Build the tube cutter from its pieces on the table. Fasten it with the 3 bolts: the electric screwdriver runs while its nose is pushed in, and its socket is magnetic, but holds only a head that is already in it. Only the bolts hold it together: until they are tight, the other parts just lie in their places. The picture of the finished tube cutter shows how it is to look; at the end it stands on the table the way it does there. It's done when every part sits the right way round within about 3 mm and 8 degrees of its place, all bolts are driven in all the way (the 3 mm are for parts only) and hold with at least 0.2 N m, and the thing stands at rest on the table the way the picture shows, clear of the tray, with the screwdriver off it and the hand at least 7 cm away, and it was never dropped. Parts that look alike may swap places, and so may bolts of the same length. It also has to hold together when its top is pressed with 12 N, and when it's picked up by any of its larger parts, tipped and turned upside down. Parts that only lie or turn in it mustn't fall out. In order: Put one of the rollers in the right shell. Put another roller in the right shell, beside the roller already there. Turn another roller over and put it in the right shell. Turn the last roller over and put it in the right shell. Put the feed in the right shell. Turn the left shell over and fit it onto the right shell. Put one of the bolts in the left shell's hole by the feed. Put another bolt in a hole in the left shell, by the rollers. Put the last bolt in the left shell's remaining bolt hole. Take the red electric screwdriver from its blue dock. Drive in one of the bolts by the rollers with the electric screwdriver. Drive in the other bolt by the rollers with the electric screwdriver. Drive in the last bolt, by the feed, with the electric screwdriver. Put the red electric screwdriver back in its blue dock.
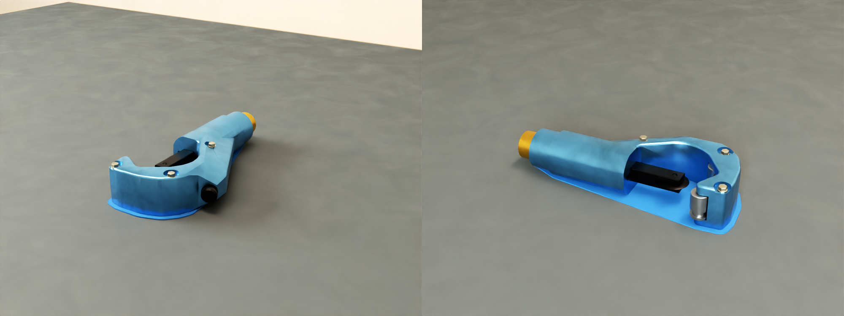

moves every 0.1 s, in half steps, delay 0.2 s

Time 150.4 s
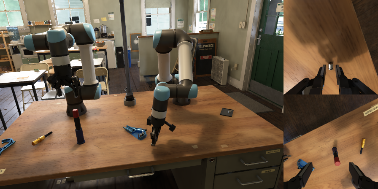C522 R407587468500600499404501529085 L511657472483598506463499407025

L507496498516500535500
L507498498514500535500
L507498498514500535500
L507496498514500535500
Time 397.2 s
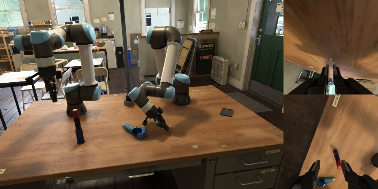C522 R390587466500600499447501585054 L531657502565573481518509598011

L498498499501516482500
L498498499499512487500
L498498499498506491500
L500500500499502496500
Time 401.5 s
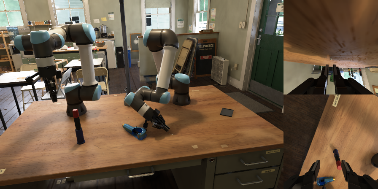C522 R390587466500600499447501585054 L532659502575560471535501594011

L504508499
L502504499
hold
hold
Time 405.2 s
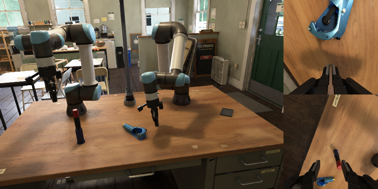C522 R390587466500600499447501585054 L515648500511599491511508599006

L474494497506492533500
L475494500506492533500
L475496500505492535500
L475496500505494535500
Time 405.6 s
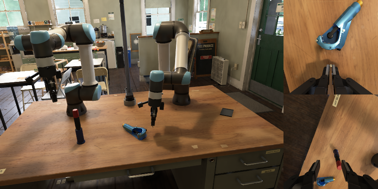C522 R390587466500600499447501585054 L510646500487599494504506600006

L475498500505494535500
L477500500506492533500
L479508501505494528500
L484512498502496523500
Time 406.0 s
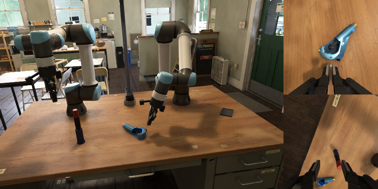C522 R390587466500600499447501585054 L504645500462593497497503600006

L490518499502496515500
L496518501502498509500
L498514499
L500510500
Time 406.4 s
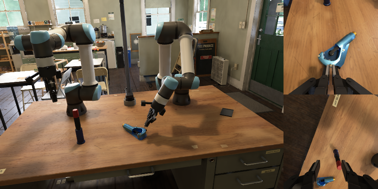C522 R390587466500600499447501585054 L501648500450586497494500600006

hold
hold
hold
hold
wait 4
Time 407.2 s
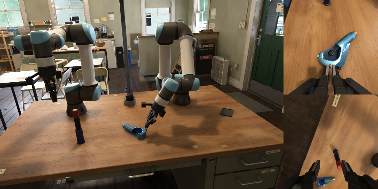C522 R390587466500600499447501585054 L501650500449586497494500600006

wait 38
L500502500498500501500
L500504500494500500500
L498506499490500499500
L498508499486500498500
L500508500488500499500
L500504500
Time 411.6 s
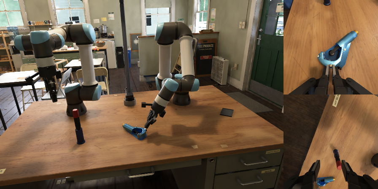C522 R390587466500600499447501585054 L501650500449586494494504600006

L500504500
L500504500
L500504500
L500506500
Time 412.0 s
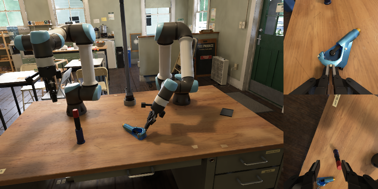C522 R390587466500600499447501585054 L501652500449585489494509599006

L500508500
L500508500
L500506500
L500504500
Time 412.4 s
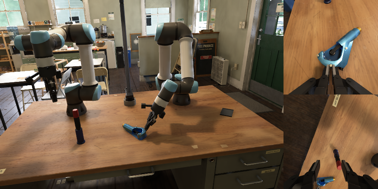C522 R390587466500600499447501585054 L501653500449585489494509599006

hold
L500502500
hold
hold
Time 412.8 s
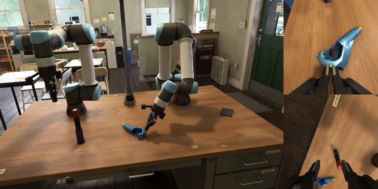C522 R390587466500600499447501585054 L501654500449585489494509599006

L500500500500500500514
L500500500500500500506
hold
hold
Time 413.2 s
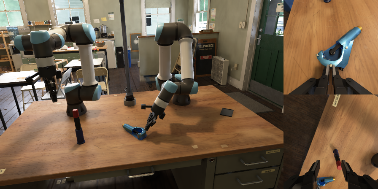C522 R390587466500600499447501585054 L501654500449585489494509599007

hold
L500498500
L500496500
L500488500
